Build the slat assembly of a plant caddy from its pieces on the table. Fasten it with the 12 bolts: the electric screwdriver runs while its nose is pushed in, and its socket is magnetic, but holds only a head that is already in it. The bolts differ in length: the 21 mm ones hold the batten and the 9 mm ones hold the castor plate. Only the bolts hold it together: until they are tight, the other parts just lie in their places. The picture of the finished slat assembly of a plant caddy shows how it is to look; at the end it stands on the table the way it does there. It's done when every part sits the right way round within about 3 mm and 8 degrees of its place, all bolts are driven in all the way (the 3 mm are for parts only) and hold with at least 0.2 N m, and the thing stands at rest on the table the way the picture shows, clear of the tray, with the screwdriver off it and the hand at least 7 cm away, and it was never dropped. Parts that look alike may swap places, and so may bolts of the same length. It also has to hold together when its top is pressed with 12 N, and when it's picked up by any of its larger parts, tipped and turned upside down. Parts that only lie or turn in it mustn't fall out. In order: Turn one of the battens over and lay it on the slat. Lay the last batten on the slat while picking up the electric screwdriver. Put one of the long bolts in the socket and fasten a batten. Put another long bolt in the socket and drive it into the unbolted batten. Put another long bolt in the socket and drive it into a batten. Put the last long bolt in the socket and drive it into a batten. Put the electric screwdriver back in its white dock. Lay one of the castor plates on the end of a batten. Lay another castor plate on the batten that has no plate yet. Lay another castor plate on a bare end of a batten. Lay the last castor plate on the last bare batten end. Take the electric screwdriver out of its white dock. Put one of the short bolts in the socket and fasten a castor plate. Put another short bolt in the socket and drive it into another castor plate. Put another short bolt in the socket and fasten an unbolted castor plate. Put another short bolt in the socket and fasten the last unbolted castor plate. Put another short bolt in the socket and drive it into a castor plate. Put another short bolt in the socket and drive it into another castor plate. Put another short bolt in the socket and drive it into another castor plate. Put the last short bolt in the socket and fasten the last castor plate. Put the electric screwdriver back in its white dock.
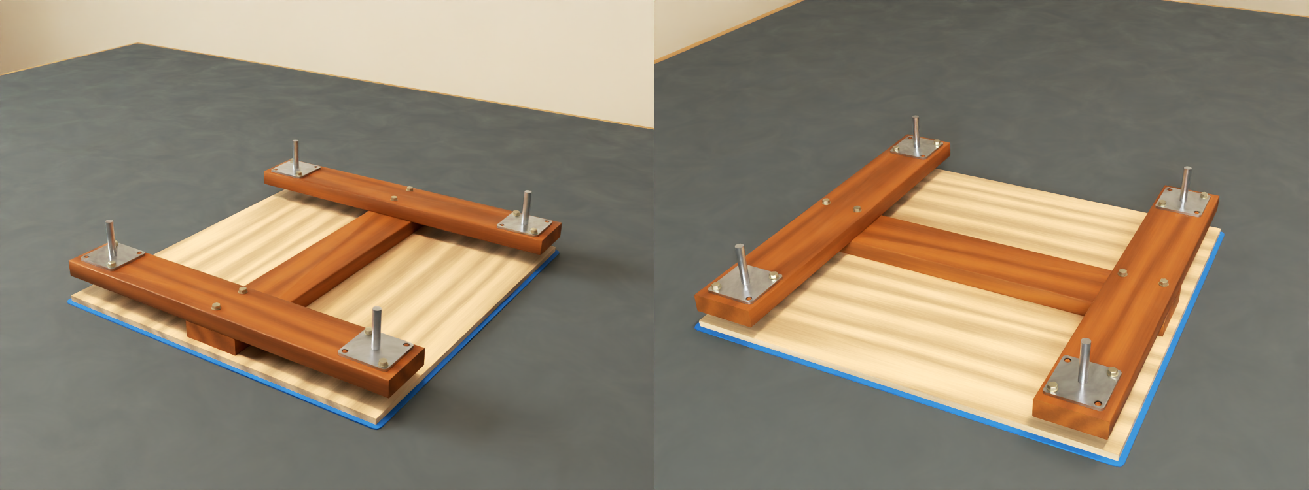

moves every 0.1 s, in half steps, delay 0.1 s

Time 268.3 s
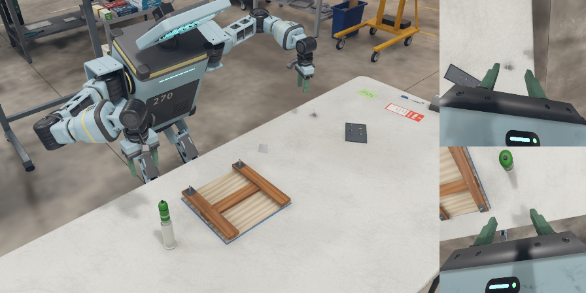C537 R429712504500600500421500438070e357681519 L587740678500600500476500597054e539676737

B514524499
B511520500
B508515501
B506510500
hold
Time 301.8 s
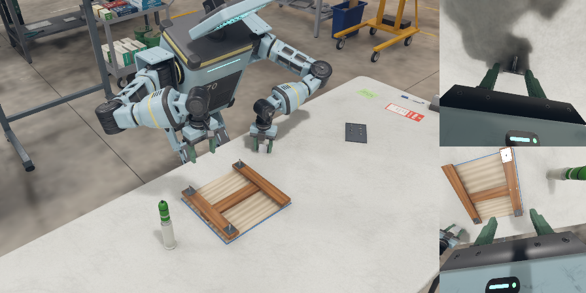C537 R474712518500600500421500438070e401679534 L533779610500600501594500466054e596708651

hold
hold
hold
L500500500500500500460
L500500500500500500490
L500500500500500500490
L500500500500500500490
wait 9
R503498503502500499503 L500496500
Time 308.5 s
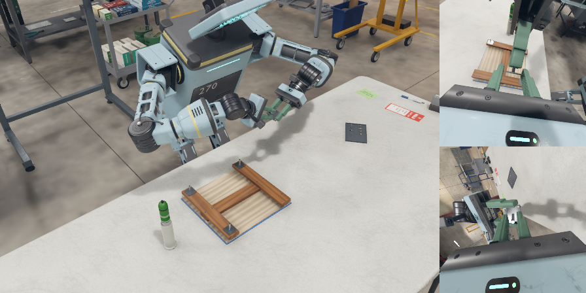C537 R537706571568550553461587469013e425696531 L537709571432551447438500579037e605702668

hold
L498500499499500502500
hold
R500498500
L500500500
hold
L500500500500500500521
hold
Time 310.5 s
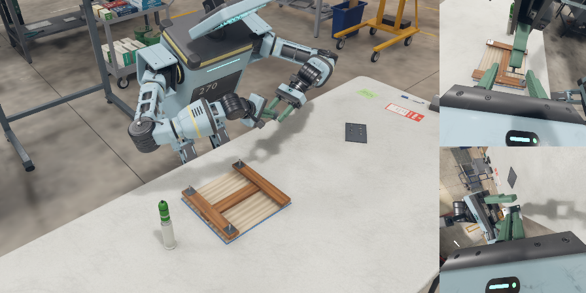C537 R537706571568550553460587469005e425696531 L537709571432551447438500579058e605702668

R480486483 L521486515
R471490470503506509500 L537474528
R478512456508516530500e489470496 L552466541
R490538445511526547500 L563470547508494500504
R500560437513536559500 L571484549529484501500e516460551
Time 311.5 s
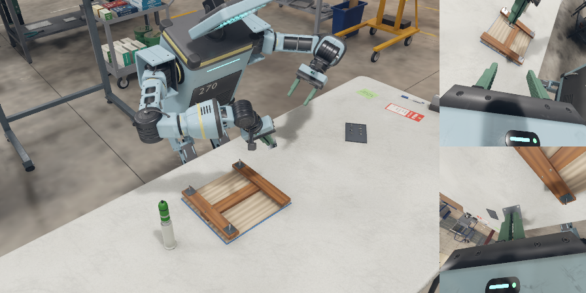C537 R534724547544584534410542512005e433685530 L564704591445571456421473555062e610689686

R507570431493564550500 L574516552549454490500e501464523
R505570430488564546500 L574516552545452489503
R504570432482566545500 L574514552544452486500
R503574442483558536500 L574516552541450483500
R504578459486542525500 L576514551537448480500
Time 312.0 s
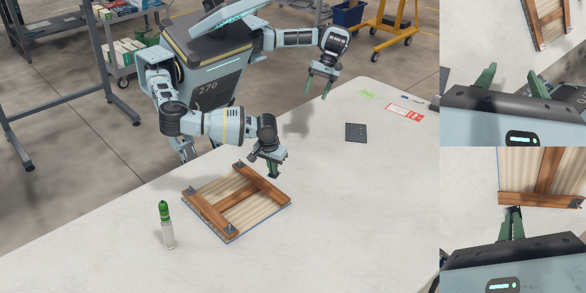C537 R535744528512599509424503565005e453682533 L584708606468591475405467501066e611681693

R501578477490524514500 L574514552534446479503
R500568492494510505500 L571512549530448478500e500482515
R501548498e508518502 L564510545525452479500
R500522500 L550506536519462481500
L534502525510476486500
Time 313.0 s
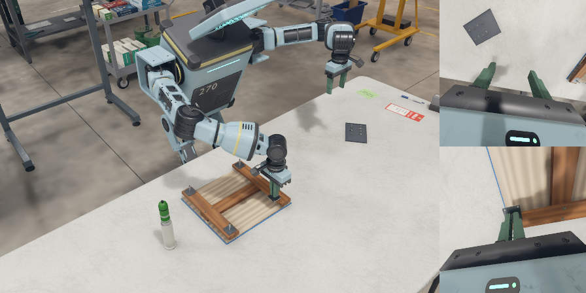C537 R536763522500600500439500579005e462689537 L608713623500600500421500439069e610676698

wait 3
R503502503
R514506510
R526508518
R535512523
R533516521
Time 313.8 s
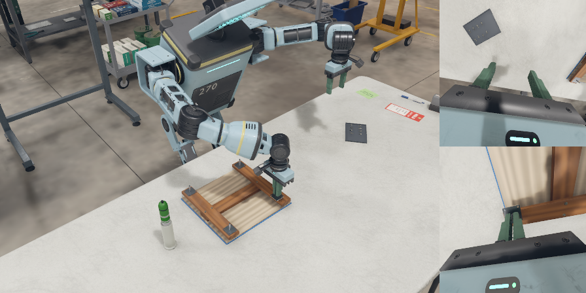C537 R539764525500600500439500579005e465690538 L608712623500600500421500439069e610676698

R521520515
R508518507
R502510501501500498500
hold
R500500500
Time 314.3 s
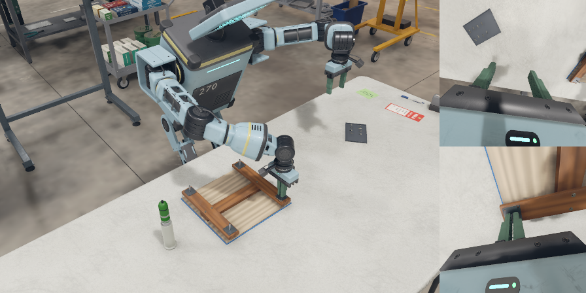C537 R543768528500600500439500579005e470693542 L608713623500600500421500439069e610676698

hold
hold
R500506500
R500510500
R500512500499500502500
R500510500
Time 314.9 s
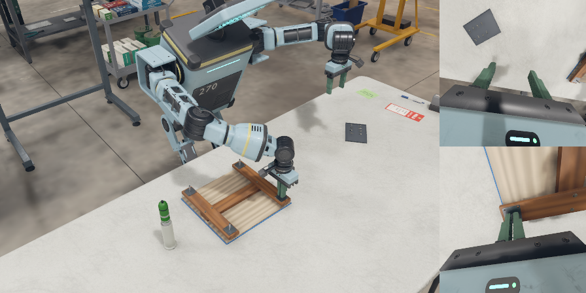C537 R543769528501600500439500579005e470693542 L608712623500600500421500439069e610676698

hold
hold
R500508500
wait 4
R498508499
R494506498
hold
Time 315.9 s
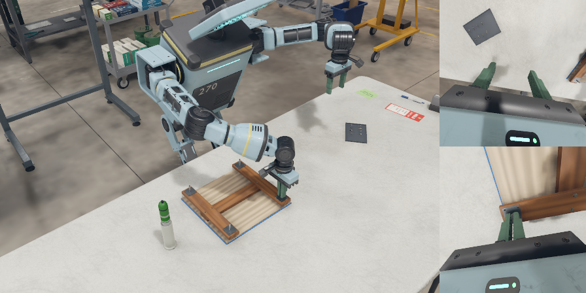C537 R543769528500600500439500579005e471693542 L608712623500600500421500439069e610676698

hold
hold
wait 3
Re496516501
R496506499
R500506500
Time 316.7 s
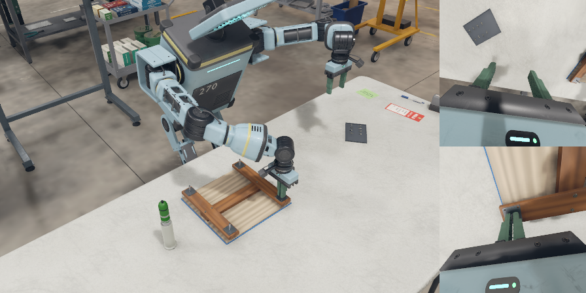C537 R543769528500600500439501579005e470694542 L608712623500600500421500439069e610676698

R504506501 L500500500
hold
hold
hold
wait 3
R502508501501500498540
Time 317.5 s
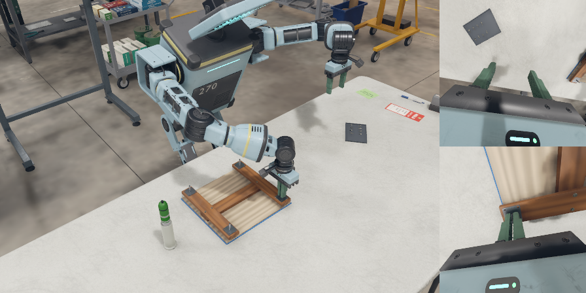C537 R544769528500600500439500579005e471695542 L608712623500600500421500439069e610676698

R502508501501500498540
R500504500500500500540
R500498500500500500527
R500498500
hold
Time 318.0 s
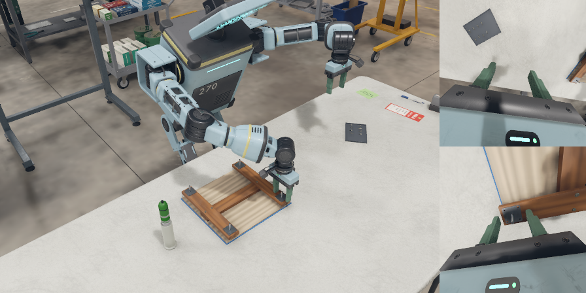C537 R544770528500600500439500579054e471696542 L608712623500600500421500439069e610676698

hold
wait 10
R500488500
R500470500
R500448500
R500432500500500500506
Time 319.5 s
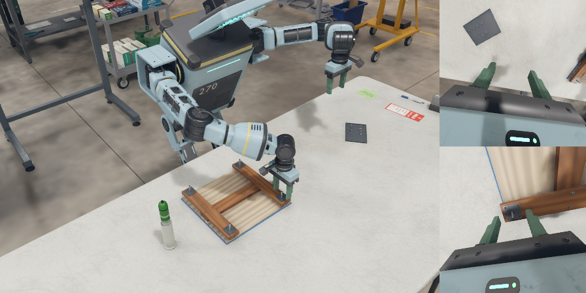C537 R544765528500600500439500579054e470694542 L608712623500600500421500439069e610676698

R500422500
R498420499
R498460499
R500524500
R500560500
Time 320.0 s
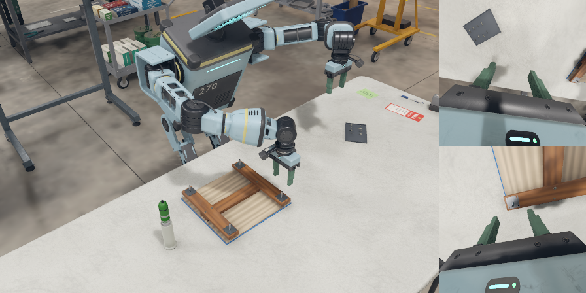C537 R544749528501600500439501579060e468685540 L608712623500600500421500439069e610676698

R500554500
R500534500
hold
R500502500
hold
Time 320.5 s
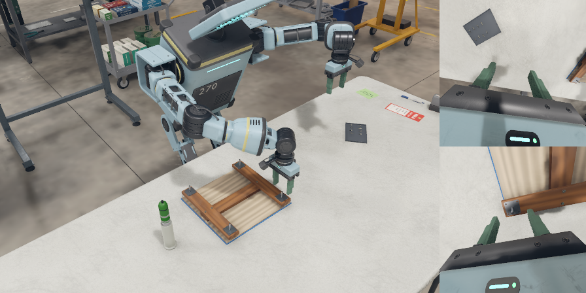C537 R544760528500600500439500579060e469691541 L608712623500600500421500439069e610676698

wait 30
R500506500499502502470
R500522500
R500536500502502501464
R500538500
R500530500
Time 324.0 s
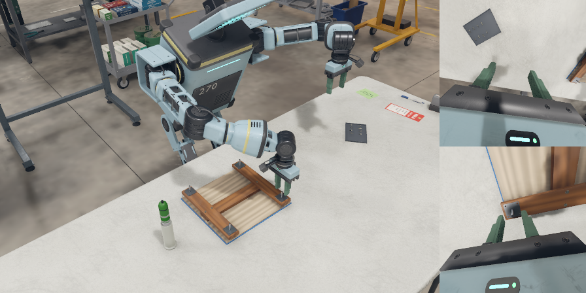C537 R543764528499600500440499580029e470693541 L608712623500600500421500439069e610676698

R500516500
hold
hold
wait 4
R500500500500500500478
hold
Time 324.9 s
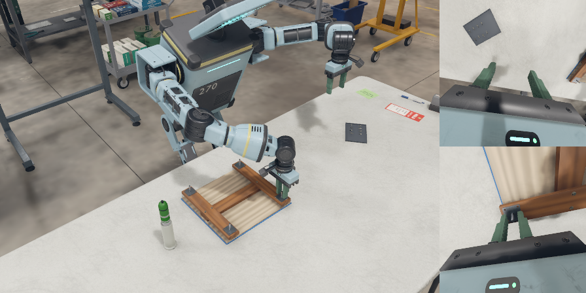C537 R544768528500600501440499580022e470695542 L608712623500600500421500439069e610676698

hold
hold
hold
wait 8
R500494500
R498476499
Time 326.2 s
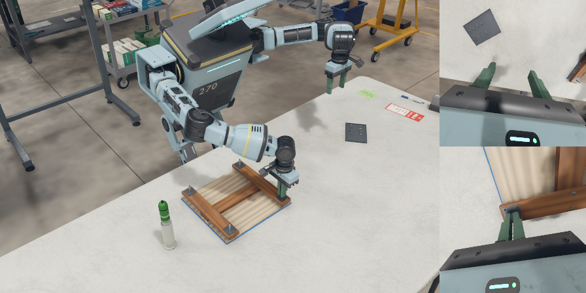C537 R544768528500600501440499580005e470695542 L608712623500600500421500439069e610676698

R498452499
R500430500
R495424496
R476444482
R463478472
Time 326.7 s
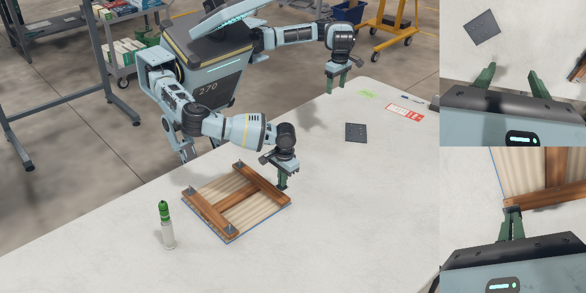C537 R543754527500600500440500580005e468688540 L608712623500600500421500439069e610676698

R466520475
R478550485
R489556495
R497542497
R500522500
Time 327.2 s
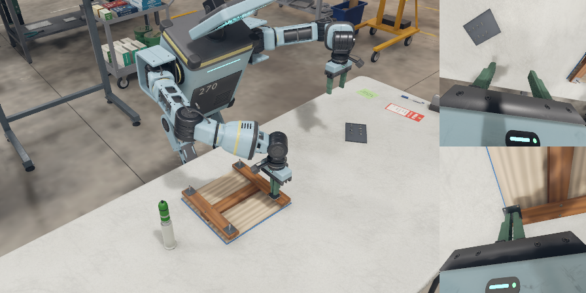C537 R536760522499600501440499580005e462690537 L608713623500600500421500439069e610676698

R500508500
hold
hold
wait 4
R503500503
R521506515
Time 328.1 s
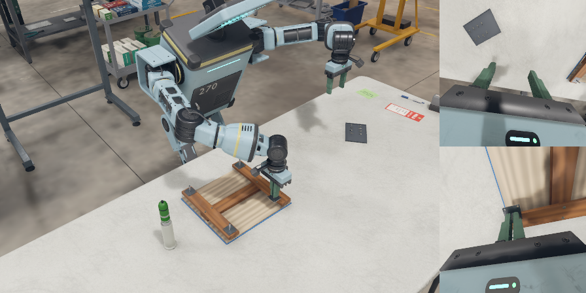C537 R536763522500600501440499580005e462692537 L608712623500600500421500439069e610676698

R536514526498500499500
R536522526
R526524518
R512516510
hold
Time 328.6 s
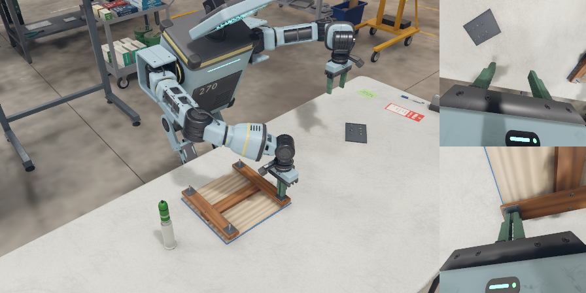C537 R543767528500600500440500580005e469695541 L608712623500600500421500439069e610676698

R500500500
hold
hold
R500504500500502500500
R500510500
R500512500
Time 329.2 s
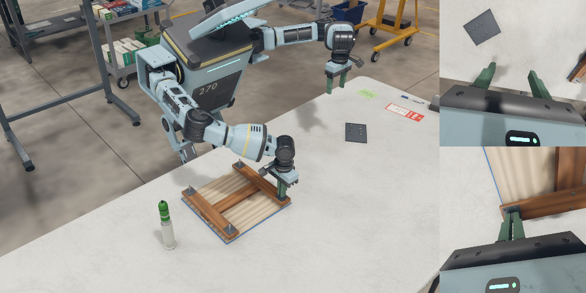C537 R543768528500600500441500581005e470695542 L608712623500600500421500439069e610676698

R500512500
hold
R500510500
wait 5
R499508498
R497508497
R497506497
R497506497500500500500
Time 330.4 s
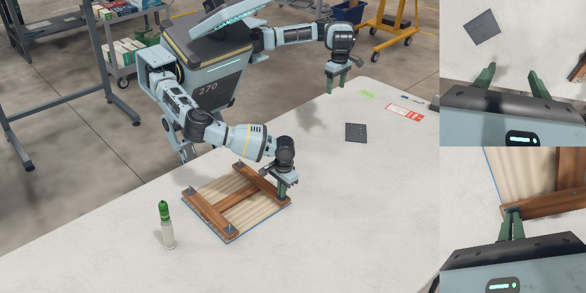C537 R543768528500600500441500581005e470696542 L608712623500600500421500439069e610676698

hold
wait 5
R500506500
R504508501
hold
hold
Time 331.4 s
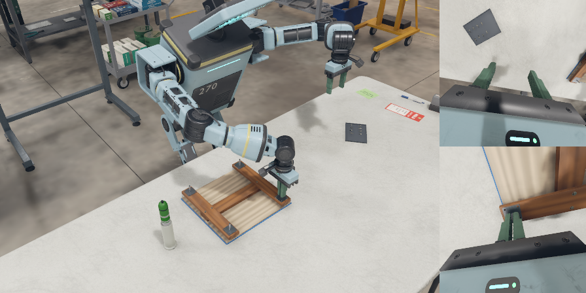C537 R544768528500600500441500581005e470696542 L608712623500600500421500439069e610676698

hold
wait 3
R501508502500500500540e498516501
R501508502500500500540
R502506501500500500540
R502498499501500498530
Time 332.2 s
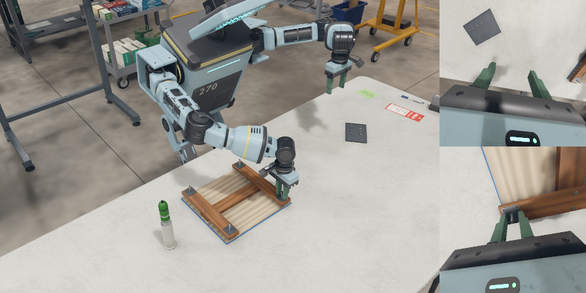C537 R544769528500600500441500581032e470698542 L608713623500600500421500439069e610676698

R500498500
hold
hold
hold
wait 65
R500488500
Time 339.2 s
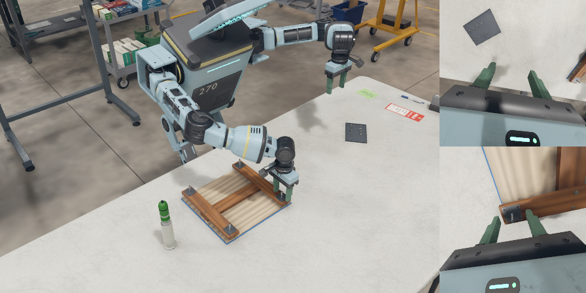C537 R544769528500600500441500581054e470698542 L608712623500600500421500439069e610676698

R500466500
R497442497
R492426498
R480422492500498500504
R458434481500492500500
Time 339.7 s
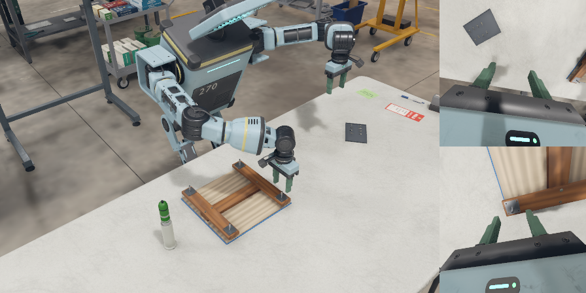C537 R543755527501600500441500581055e468692540 L608712623500600500421500439069e610676698

R436448470500488500500
R421458463499488502500
R414464459499488502500
R412468460502486501500
R412468460502486501504
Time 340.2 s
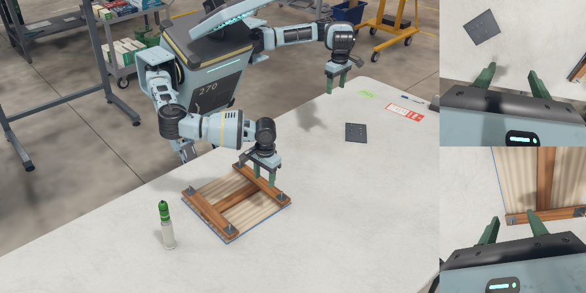C537 R526743519500600499433501575058e450684532 L608712623500600500421500439069e610676698

R412466460500488500500
R410466460500488500500
R410468460502486501500
R410468460501486502500e428480503
R414468461499486502500
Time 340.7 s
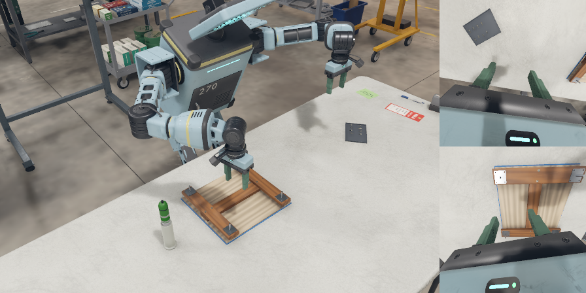C537 R499733507501600500423500564062e427681529 L608712623500600500421500439069e610676698

R414468461500486500500
R412470460500488500505
R412468458499488502503
R410468458499486502500
R410468458500486500500
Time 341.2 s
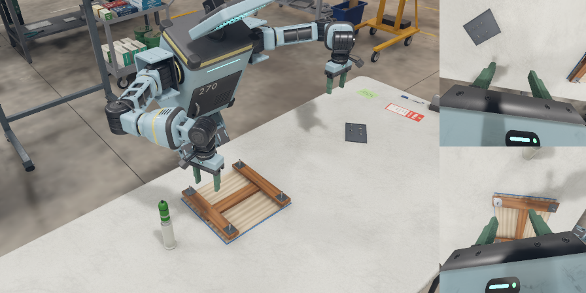C537 R475724495500600500416500554065e409677532 L608712623500600500421500439069e610676698

R410468460500488500500
R410468460499488502503
R412468460499486502500e466486515
R416470461502486501500 Le501504498
R419474463500488500500e478492510
